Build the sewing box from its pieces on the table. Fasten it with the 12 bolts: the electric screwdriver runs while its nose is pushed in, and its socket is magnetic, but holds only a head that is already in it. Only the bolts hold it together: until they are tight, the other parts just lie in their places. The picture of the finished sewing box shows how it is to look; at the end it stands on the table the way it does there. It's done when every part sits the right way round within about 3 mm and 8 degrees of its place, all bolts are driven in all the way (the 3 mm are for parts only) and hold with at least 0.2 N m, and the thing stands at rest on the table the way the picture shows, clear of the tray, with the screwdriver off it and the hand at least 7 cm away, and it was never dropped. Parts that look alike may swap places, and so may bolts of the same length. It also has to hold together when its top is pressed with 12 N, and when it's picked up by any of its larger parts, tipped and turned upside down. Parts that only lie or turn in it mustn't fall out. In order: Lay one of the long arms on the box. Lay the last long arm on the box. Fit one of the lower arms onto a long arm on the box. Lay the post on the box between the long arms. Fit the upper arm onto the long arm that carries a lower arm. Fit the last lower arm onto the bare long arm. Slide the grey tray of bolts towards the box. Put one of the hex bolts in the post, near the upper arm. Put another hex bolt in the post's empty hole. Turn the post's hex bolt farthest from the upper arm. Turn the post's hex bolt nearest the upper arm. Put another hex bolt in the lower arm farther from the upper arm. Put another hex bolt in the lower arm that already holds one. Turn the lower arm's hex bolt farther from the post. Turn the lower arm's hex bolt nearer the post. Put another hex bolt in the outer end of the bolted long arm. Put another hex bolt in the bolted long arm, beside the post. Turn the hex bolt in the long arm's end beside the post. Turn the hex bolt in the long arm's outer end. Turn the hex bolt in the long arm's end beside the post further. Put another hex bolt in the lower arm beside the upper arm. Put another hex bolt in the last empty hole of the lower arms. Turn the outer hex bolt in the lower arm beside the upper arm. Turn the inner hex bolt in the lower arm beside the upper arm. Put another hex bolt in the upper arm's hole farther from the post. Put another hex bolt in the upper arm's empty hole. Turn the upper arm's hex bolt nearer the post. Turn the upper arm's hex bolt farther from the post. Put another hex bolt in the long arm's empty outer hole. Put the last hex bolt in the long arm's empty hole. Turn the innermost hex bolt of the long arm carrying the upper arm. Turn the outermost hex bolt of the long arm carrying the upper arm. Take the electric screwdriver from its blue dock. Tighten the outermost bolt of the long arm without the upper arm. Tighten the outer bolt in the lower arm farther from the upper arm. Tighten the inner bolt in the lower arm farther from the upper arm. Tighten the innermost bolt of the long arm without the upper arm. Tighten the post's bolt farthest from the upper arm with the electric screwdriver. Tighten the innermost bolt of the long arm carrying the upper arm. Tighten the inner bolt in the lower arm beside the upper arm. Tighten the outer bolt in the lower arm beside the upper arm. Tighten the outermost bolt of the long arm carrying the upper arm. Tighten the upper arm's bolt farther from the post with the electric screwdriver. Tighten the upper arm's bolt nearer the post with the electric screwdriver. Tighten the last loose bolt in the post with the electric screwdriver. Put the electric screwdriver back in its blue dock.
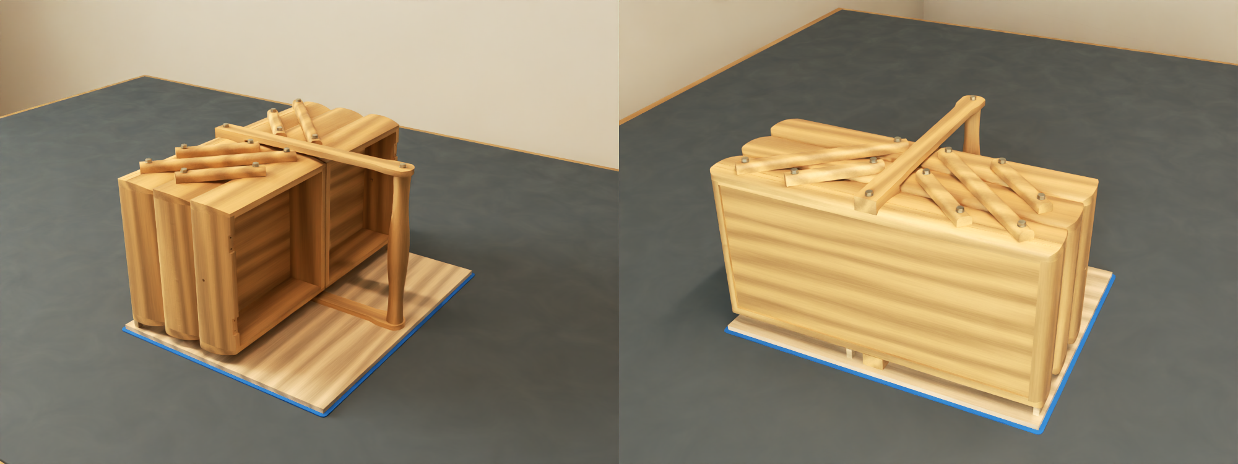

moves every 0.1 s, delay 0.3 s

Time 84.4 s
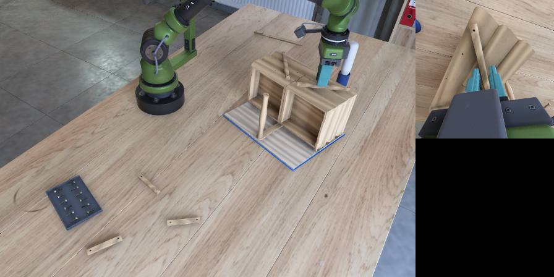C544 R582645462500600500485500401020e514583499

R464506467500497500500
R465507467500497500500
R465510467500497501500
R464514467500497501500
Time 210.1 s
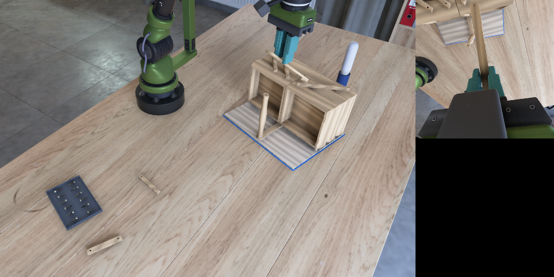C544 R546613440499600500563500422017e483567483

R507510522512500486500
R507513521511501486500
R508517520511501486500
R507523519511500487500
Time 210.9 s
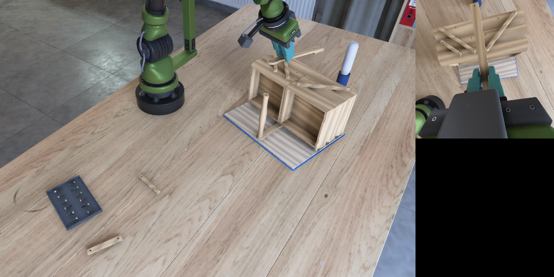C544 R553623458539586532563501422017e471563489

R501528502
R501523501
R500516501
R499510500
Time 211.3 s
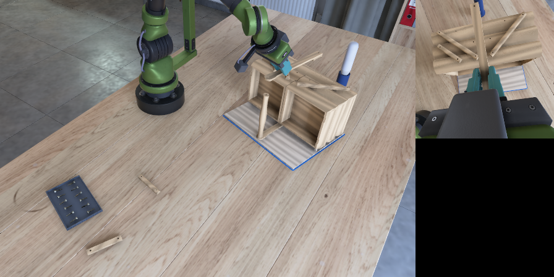C544 R554636462547579539562501422017e472563488

hold
hold
hold
hold
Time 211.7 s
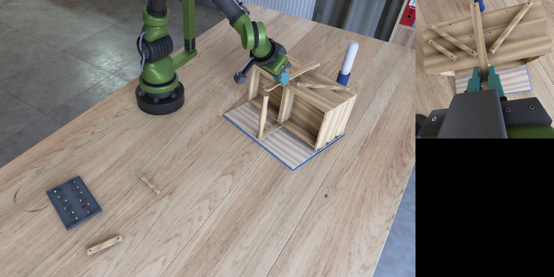C544 R554643462547579538562501422017e474564486

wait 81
R501502500500500499500
R501504501
R500505501
R500505500
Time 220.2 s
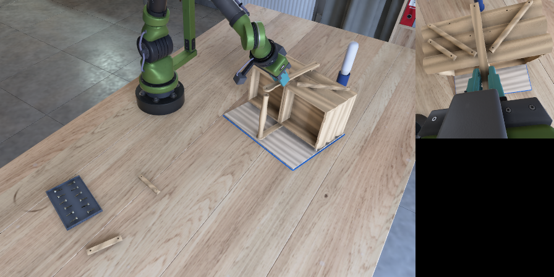C544 R554643462547579538562501422017e474564486

R500505500
R500504500
R501503500
R501502500
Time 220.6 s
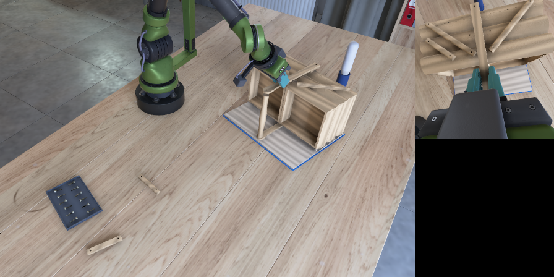C544 R554645462548579538562500422017e474564485

R501502500
hold
hold
hold
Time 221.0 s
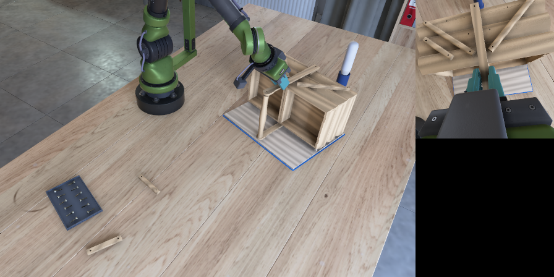C544 R554647462548579538562500422017e475564485

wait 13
R499501500
hold
R499501500
R499502500
R500503500
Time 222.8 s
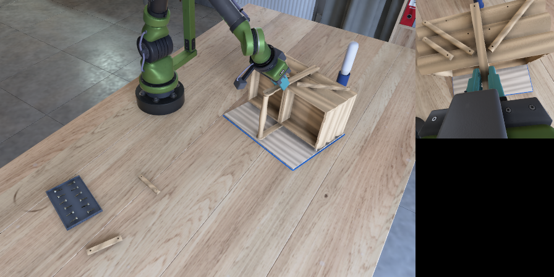C544 R554647462548579538562500422017e475564485

hold
hold
hold
hold
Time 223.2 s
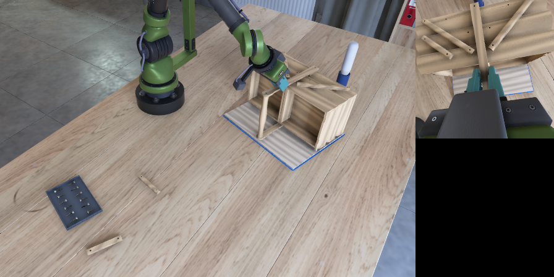C544 R554648462548579538562500422017e475564485

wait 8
R500501500500499500514
R500501500500499500508
hold
hold
hold
hold
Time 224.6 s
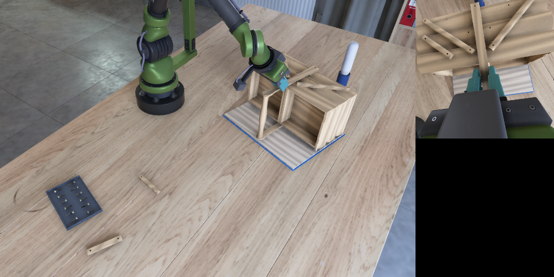C544 R554648462548579539563500422022e475564484

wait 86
R500496500
R500492500500501500503
R498486496500502500500
R494482491499504501516
R487487479498509503500
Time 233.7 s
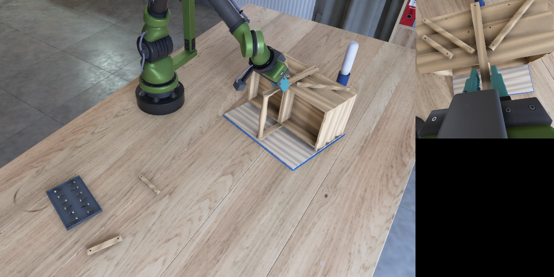C544 R554647462548579539563500422025e475564484

R481495469497513506526
R477502463497516507500
R475506461497517507504
R473510462497516507500
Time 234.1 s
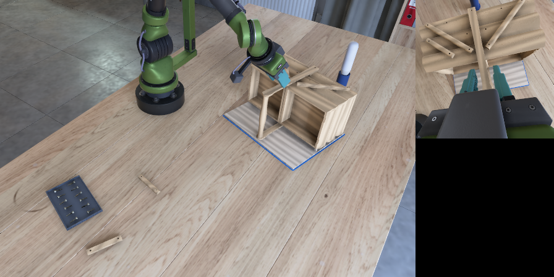C544 R551642458549580534557500418040e472563487

R471512464497516507500
R469515466498517507500
R468516468498517507500
R467517470499516508500
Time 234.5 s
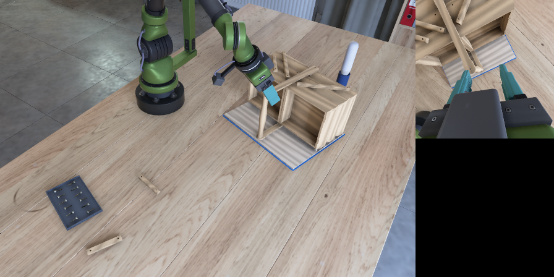C544 R541644441547586519536501407056e470563487

R465517472499516508500
R463517474499517508500
R461518476500517508500
R459519477501517508500
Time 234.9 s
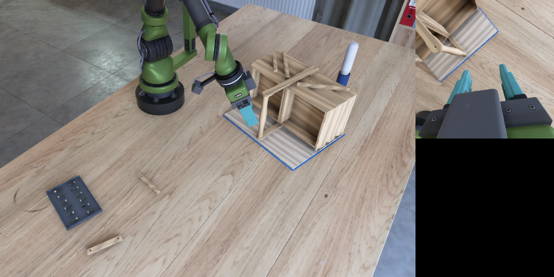C544 R527650428540591506512502401056e470563485

R458519478501516508500
R459519481501516508500
R458518483501517507500
R458517486502517507500
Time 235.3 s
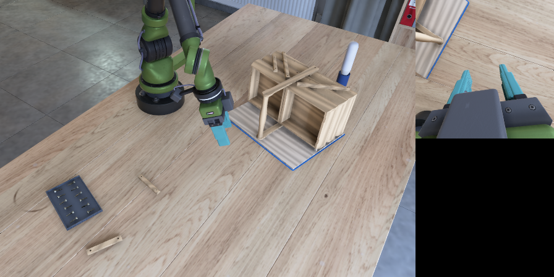C544 R510658417530595498487502401056e470564482

R458516487503516507500
R458516489503516507500
R457516492503517507500
R457516495504516507500
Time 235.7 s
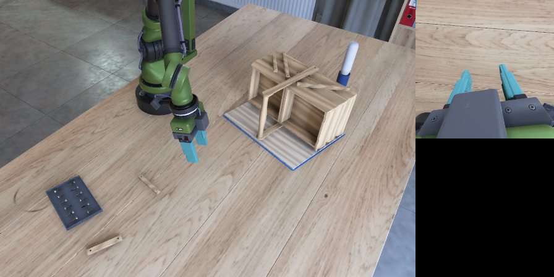C544 R492666409518598494463501407056e471566477

R458516496504516506500
R463515498504514505500
R470513499503511505500
R482512499502507503500
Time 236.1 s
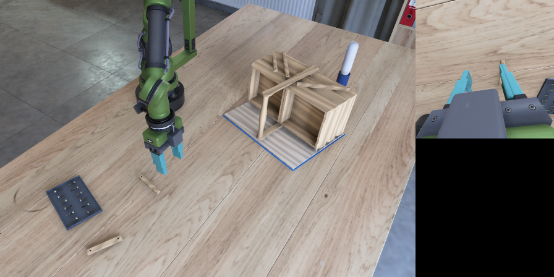C544 R474673406507600496441501419056e471568470

R492511499
R498506500
R500502501
R501500500
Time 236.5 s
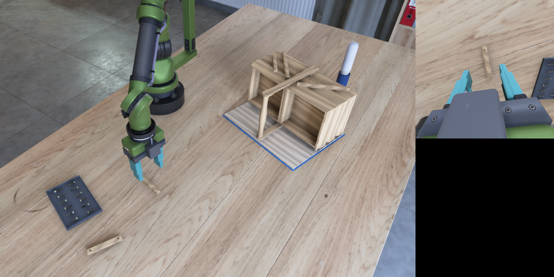C544 R461679405501600501429501430056e472571464

hold
hold
hold
hold
hold
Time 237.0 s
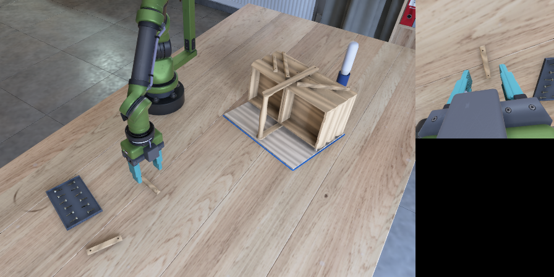C544 R461680405501600501428501430056e472572463

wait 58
R500500500500500500496
R500503500
R499508500500500501496
R499515500
R499522500500499500500
R498522500500499500496
R499517501
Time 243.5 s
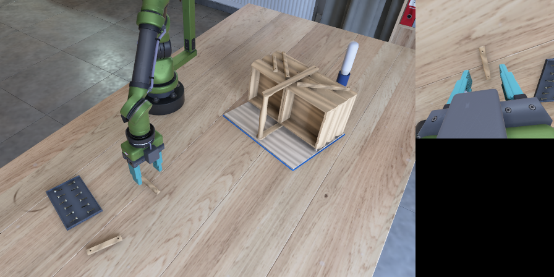C544 R461683405500600501428500430052e472572462

R500510500499500500496
R500505500
R500502500
R500502500
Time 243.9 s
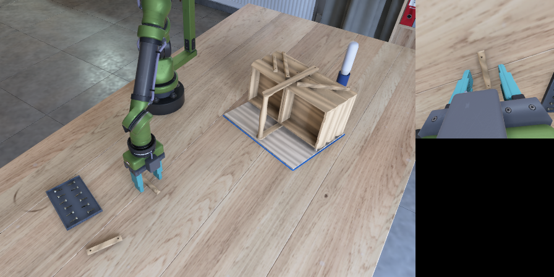C544 R460691405500600501429501430052e473576457

hold
hold
R500500499500499500496
hold
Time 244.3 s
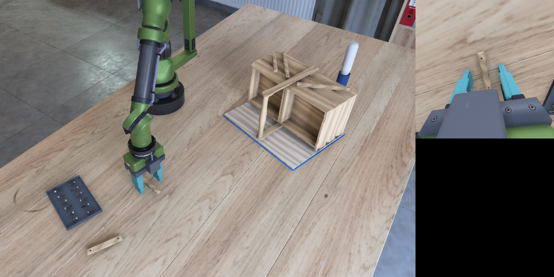C544 R460692405500600500429500430051e473576456

R500500500500500500496
hold
R500500500500500500496
hold
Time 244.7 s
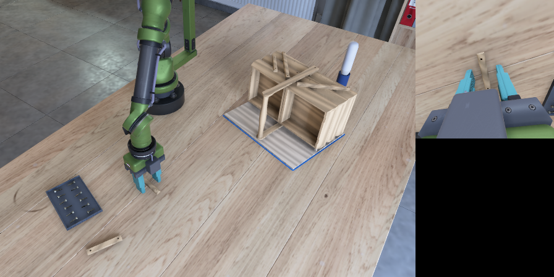C544 R460692405500600500430500429039e472577456

R500500500500500500496
hold
R500500500500500500496
hold
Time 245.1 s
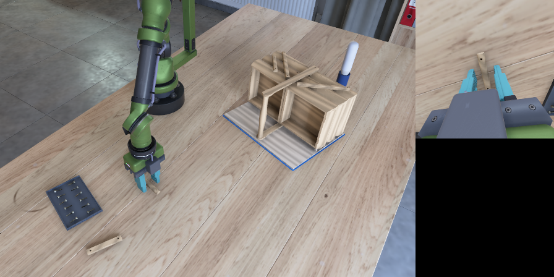C544 R460692405500600500429500429031e472577456

R500500500500500500496
hold
R500500500500500500496
hold
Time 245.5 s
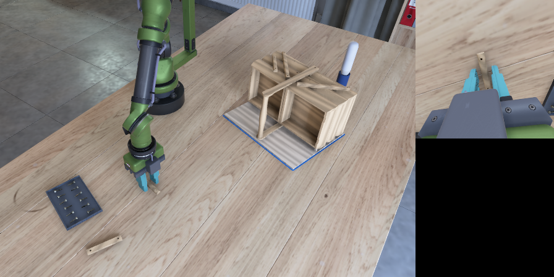C544 R460692405500600500429500429023e472577456

R500500500500500500496
hold
R500500500500500500496
hold
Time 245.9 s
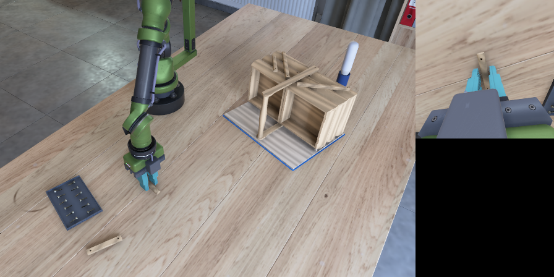C544 R460692405500600500429500429015e472577456

R500500500500500500497
hold
R500500500500500500497
R500500500500500500497
R500500500500500500497
R500500500500500500497
R500500500500500500497
R500500500500500500497
hold
R500500500500500500497
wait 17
R500499500
R500495500
R501490500
R506481500500501500500
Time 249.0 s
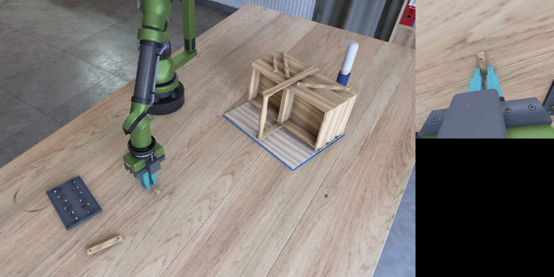C544 R460692405500600500429500429012e472577456

R513475501500502500500
R526472501500505500500
R537473501501507500500
R542474502501507500500
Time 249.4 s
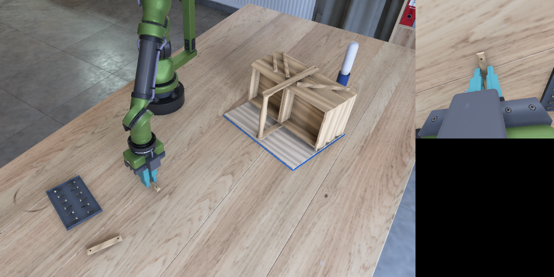C544 R461688405500600500429500430012e473575459

R543474504500507500500
R544474505500507500500
R545475507500507499500
R544476510500508499500
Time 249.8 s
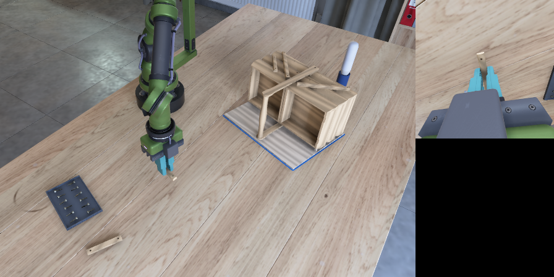C544 R475676406500600501423500436012e477571467

R542476512500508500500
R541476513501507500500
R541476515501507500500
R540476517500507500500
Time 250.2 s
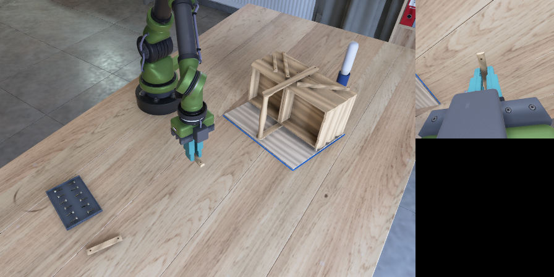C544 R494665409500600500417500445012e480568475

R539477519500507499500
R539479521500507499500
R540480524500507500500
R540483527500507500500
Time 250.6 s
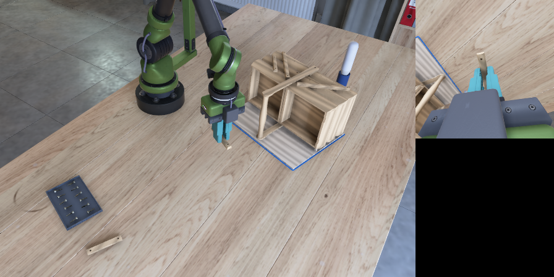C544 R511655415499600500411500454012e482567481

R539486529500508500500
R537490531501508500500
R536494533501508500500
R535496536500508500500
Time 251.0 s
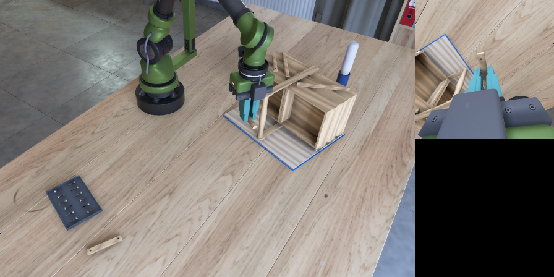C544 R528646425500600500407500464012e484566485

R534498539500508499500
R531499540500508499500
R528500541500507500500
R526500543500507500500
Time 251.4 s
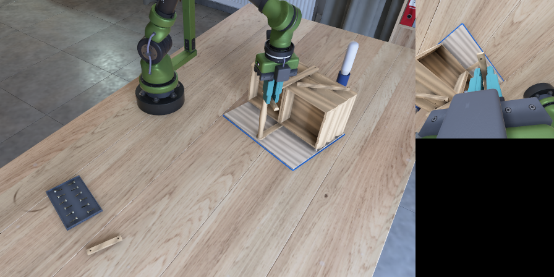C544 R544643440499600501403500476012e487567489

R525500544500508500500
R523500545500508500500
R520500545501508499500e507502516
R518500545501508499500
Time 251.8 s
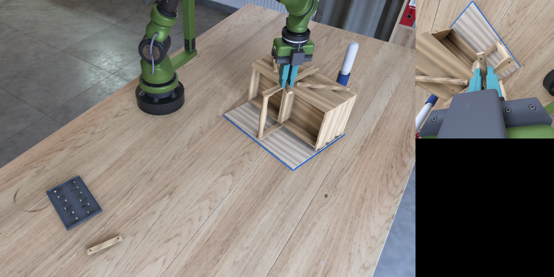C544 R556642457500600500401500487012e490568494

R517499545500507500500
R514501540500506500500
R510503532500505500500
R506507519500503500500
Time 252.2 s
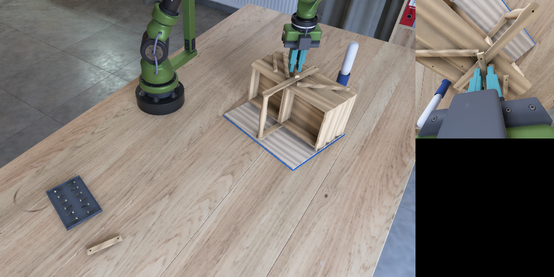C544 R565642477500600501400500499012e493569501

R502509508
R500507502
hold
R500500500
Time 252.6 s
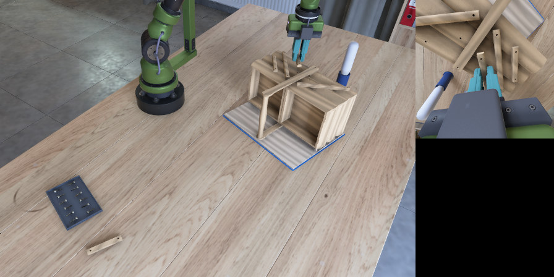C544 R570644490500600500400500506012e496570505

hold
hold
hold
hold
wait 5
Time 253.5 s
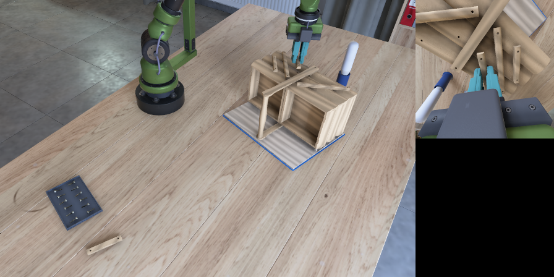C544 R570645491500600500400500506012e496570505

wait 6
R501502500500501500500
R501505500
R501506500500500499500
R500505500
R500504500
R500504500
R499503500
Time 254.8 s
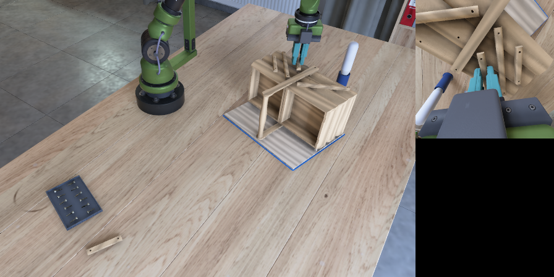C544 R570647491500600500400500507012e496570505

R499503500
hold
R500502500
hold
